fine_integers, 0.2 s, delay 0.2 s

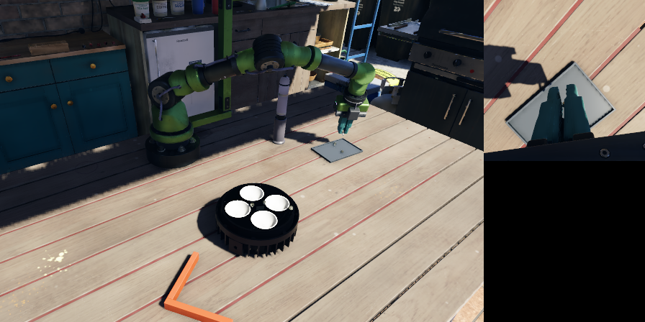R 259 501 64, -21 16 -96, 60 80 0, 8. Camera 861 -393 590, -66 51 -55, 59 80 4
25918,50104,6449,-9086,-27334,-1293,815

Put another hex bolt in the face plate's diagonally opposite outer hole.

27636,41576,9811,-9598,-26303,-2075,15
